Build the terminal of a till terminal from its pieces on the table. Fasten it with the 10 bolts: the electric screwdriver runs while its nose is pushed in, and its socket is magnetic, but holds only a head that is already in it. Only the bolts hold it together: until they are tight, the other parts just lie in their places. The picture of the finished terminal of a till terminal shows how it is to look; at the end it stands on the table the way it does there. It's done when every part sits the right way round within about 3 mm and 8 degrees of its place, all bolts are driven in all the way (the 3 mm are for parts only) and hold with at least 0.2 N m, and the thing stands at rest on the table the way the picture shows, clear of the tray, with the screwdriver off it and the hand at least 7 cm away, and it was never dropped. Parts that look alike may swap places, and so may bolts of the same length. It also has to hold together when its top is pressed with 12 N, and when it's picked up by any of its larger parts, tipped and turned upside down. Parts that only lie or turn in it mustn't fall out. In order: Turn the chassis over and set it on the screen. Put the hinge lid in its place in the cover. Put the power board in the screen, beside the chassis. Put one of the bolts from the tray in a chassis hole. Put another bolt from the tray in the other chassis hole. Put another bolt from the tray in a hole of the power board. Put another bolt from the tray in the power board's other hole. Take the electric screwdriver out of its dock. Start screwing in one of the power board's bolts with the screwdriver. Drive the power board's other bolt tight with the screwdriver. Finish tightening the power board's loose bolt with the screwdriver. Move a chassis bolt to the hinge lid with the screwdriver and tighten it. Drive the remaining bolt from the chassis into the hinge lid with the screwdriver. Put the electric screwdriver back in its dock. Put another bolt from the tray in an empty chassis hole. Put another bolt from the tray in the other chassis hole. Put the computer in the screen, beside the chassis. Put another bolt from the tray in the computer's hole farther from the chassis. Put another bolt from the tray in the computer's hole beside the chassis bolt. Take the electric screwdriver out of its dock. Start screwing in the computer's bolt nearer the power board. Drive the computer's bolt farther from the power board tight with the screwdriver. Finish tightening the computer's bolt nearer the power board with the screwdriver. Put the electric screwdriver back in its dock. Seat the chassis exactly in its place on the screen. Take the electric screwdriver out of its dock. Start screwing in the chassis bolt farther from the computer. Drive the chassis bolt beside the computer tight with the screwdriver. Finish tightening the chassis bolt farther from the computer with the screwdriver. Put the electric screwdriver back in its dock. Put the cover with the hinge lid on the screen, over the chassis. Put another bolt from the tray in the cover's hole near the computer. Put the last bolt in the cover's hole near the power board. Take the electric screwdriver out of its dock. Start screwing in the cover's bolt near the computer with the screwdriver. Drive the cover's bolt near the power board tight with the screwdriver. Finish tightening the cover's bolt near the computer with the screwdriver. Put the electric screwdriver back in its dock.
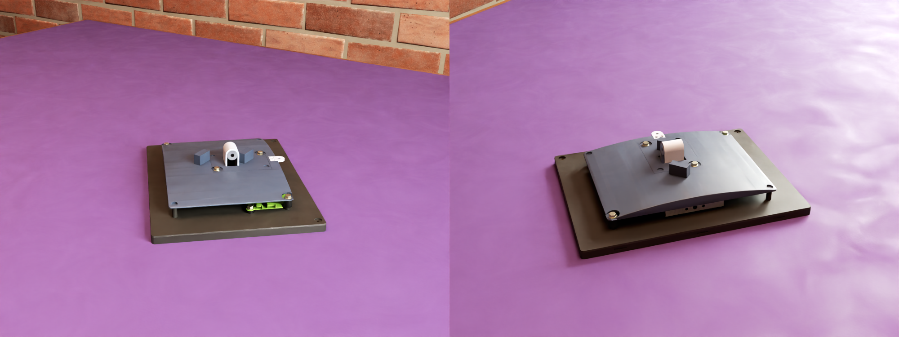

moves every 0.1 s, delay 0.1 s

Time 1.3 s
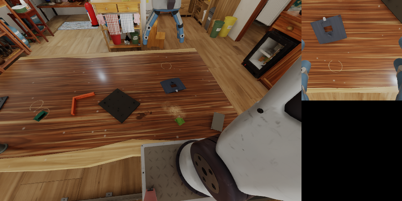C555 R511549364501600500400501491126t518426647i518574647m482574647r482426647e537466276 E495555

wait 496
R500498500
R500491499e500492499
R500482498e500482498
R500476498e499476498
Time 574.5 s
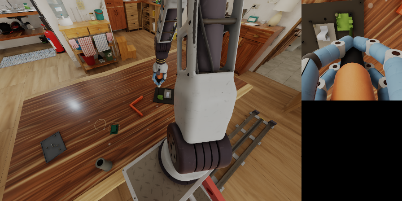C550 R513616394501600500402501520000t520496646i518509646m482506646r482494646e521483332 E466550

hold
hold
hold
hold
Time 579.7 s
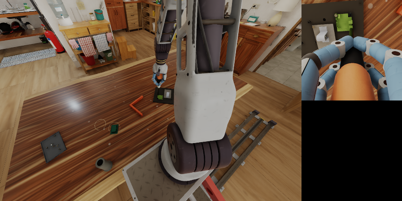C550 R513617394500600499402500520000t520497646i518509646m482506646r482494646e521483333 E466550

hold
hold
hold
hold
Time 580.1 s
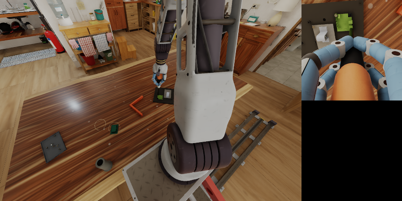C550 R513617394500600499402500520000t520497646i518509646m482506646r482494646e521483333 E466550

hold
hold
hold
hold
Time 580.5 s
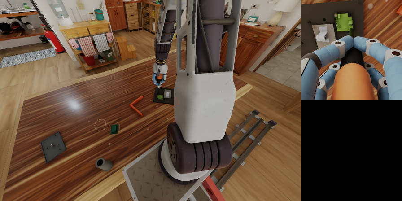C550 R513617394500600499402500520000t520497646i518509646m482506646r482494646e521483333 E466550

hold
hold
hold
hold
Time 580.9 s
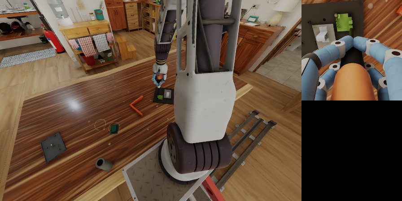C550 R513617394500600499402500520000t520497646i518509646m482506646r482494646e521483333 E466550

hold
hold
hold
hold
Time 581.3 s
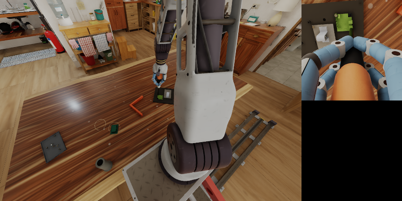C550 R513617394500600499402500520000t520497646i518509646m482506646r482494646e521483333 E466550

hold
hold
R500503501
R500506501
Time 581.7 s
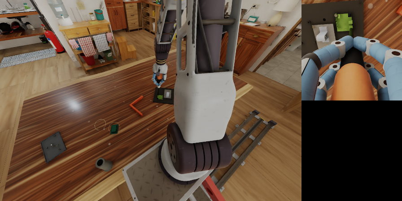C550 R513617394500600499402500520000t520497646i518509646m482506646r482494646e521483333 E466550

R500508501e499506501
hold
R500506500
hold
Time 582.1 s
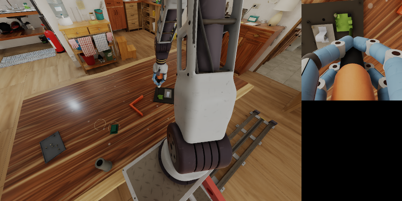C550 R514616393500600499402501520000t520497646i518508645m482506646r482493646e521483332 E466550

hold
hold
hold
hold
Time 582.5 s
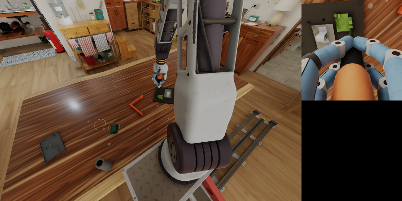C550 R514617393500600499402500520000t520497646i518509646m482506646r482493646e521483332 E466550

hold
hold
hold
hold
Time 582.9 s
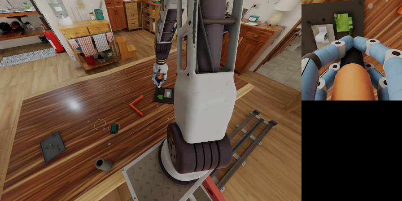C550 R514617393500600499402500520000t520497646i518508645m482506646r482494646e521483332 E466550

hold
hold
hold
hold
